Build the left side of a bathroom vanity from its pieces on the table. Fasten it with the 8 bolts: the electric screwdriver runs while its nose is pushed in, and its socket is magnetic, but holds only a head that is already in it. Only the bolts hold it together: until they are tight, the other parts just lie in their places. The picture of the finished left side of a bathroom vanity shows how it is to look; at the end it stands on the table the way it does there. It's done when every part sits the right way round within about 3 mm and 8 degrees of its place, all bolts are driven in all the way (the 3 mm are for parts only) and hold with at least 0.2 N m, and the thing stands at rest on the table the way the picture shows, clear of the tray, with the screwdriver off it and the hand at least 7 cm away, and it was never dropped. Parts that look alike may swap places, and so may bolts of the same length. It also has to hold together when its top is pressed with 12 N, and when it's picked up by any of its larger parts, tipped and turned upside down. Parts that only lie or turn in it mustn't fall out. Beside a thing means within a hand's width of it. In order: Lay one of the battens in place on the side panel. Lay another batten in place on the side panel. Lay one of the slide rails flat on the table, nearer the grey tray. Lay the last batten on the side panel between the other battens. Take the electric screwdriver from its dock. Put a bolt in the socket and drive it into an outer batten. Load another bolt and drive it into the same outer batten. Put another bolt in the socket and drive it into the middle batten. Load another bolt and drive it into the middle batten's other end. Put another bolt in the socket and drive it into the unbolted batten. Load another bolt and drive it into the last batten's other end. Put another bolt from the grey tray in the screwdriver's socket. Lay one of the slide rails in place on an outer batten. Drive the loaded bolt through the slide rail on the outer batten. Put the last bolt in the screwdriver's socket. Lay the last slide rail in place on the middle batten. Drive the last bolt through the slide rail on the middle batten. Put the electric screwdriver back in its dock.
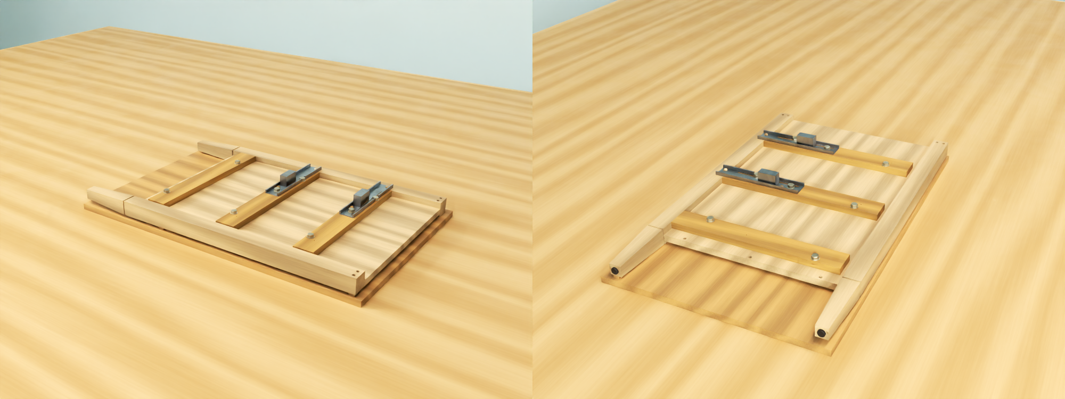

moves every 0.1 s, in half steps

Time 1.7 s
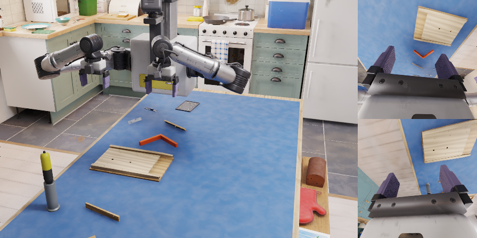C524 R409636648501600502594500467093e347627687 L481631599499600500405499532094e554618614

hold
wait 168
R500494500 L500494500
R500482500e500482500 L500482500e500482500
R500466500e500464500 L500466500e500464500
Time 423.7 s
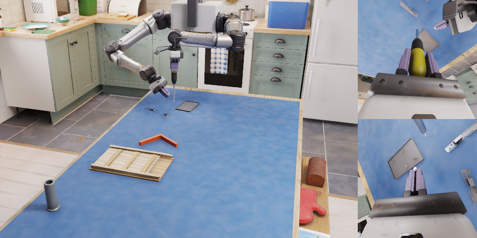C524 R485699783567562460431533435001e399651857 L494657765498600500494499600032e577614765

R468488486466486493500
R466488486465488493500
R466488486465488493500
R466488486465490493500
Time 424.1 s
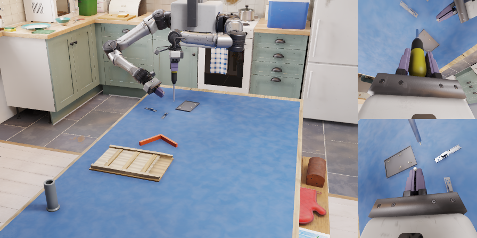C524 R477696780574547452439517422001e396651863 L494657765498600500494499600032e577614765

R471490488469490494500
R475492491472492497500
R482492493478494499500
R487494495484498498500
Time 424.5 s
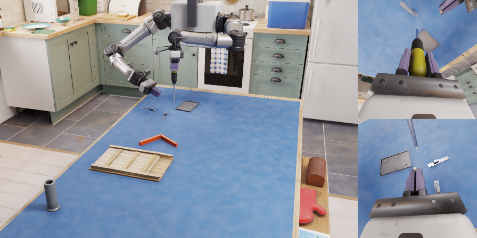C524 R472694779578536448444504417001e398658871 L494657765498600500494499600032e577614765

R494496496
R497500499497500499500
hold
hold
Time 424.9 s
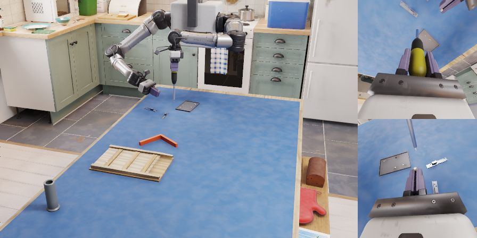C524 R472694779578534447444502417001e398660872 L494657765498600500494499600032e577614765

hold
hold
B501500500
B506500500
B514500500
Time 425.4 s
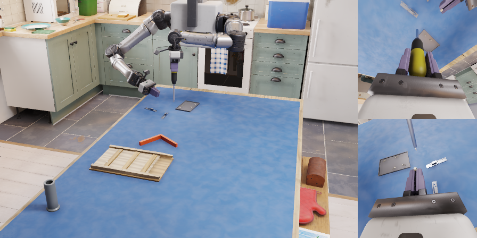C524 R471694778578534448444502417001e398660871 L494657764498600501494499600032e577614764

B522500500
B530500500
B537500500
B543501500
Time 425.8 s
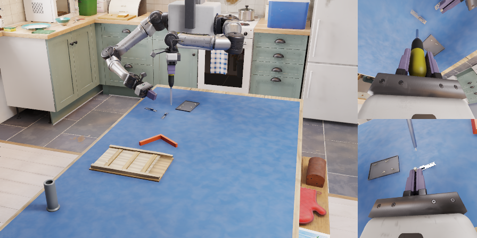C524 R468694766578534447444502417001e394660860 L490657753498600500494499600032e573614753

B549501500
B554500500
B559500500
B563500500
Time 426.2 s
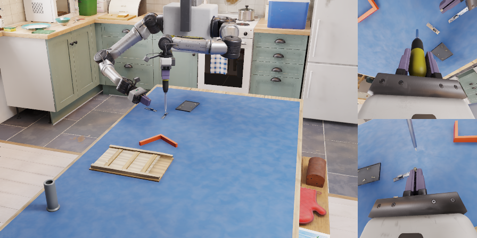C524 R460694744578534447444502418001e387660837 L482657731498600500494499600032e566614730

B566501500
B569501501
B571500501
B571500500
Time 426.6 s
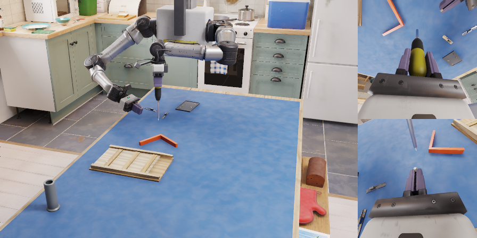C524 R450694711578534448444502417001e378660808 L472657698498600500494499600032e557614702

B570501500
B569501500
B568500500
B565500500
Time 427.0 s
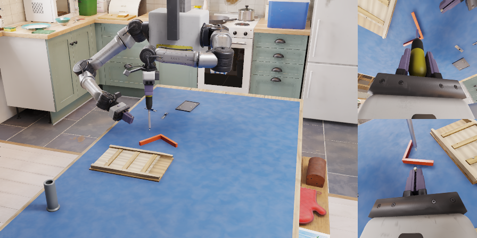C524 R441694682578534448444502417001e368660780 L463657669498600500494499600032e547614673

B561500500
B557501500
B552501500
B546500500
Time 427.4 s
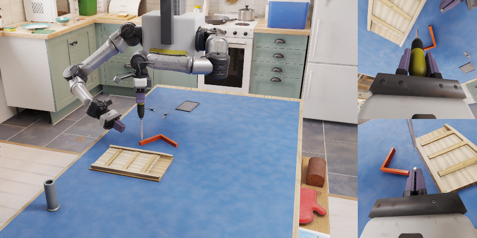C524 R434694659578534448444502417001e361660755 L456657646498600500494500600032e540614648

B540500500
B534500500
B526500500
B519500500
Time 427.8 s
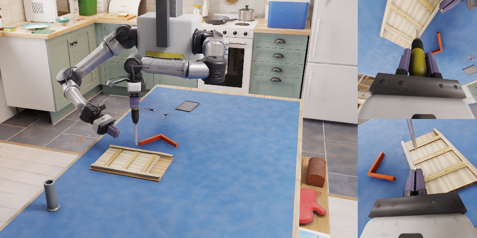C524 R429694646578534448444502417001e356660741 L451657633498600500494500600032e535614634

B511500500
hold
hold
hold
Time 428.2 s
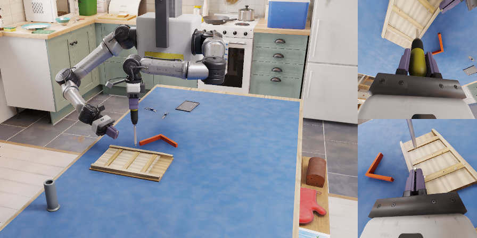C524 R429694645578534448444502417001e355660738 L451657632498600500494499600032e534614631

hold
hold
hold
hold
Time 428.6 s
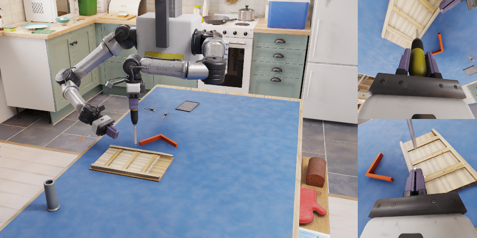C524 R429694645578534448444502417001e355660738 L451657632498600500494499600032e534614632

hold
hold
hold
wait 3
L500500500
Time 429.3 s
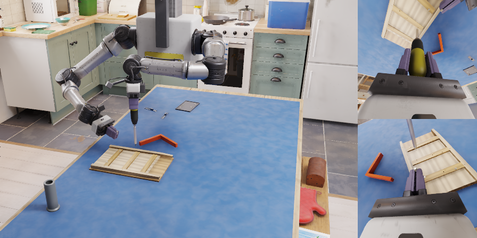C524 R429694645578534448444502417001e355660738 L451657631498600500494499600032e534614631

L503512503
L505524507
L505528507
L502524504
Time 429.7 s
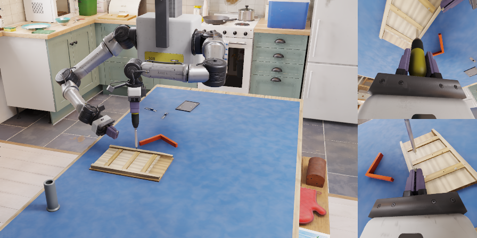C524 R429694645578534448444502417001e355660738 L452662633498600500494499600032e535617632

L500512500
hold
hold
hold
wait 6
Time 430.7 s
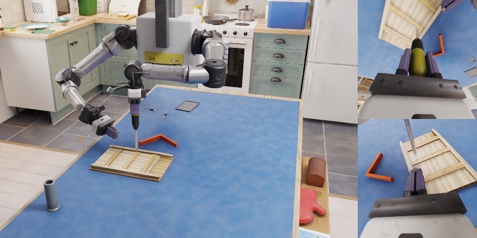C524 R429694645578534448444502417001e355660738 L452663633498600500494499600032e535618632

hold
hold
hold
hold
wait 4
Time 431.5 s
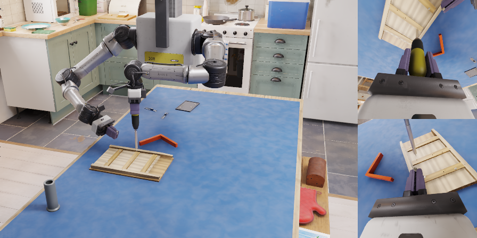C524 R429694645578534448444502417001e355660738 L452663633498600500494499600032e535618632

hold
hold
hold
hold
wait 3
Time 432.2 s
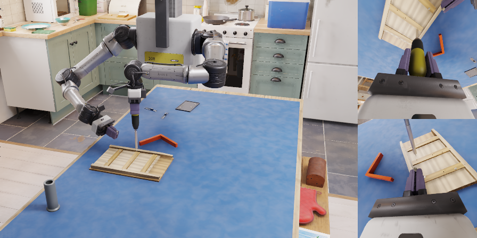C524 R429694645578534448444502417001e355660738 L452663633498600500494499600032e535618632

hold
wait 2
L500502500
L502508499
L503516501
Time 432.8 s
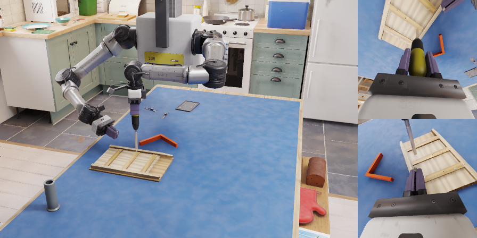C524 R429694645578534448444502417001e355660738 L452664633498600500494500600032e535618632

L501516502
L500514500
L499508498
L499506498
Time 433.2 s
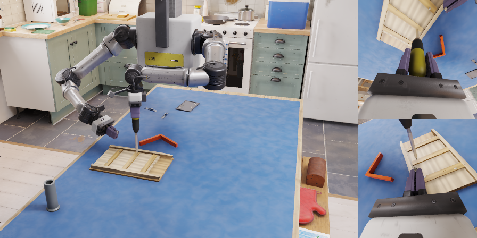C524 R429694645578534448444502417001e355660738 L452668633498600500494499600032e535620632

L500504500
L500504500
L500506500
L500508500
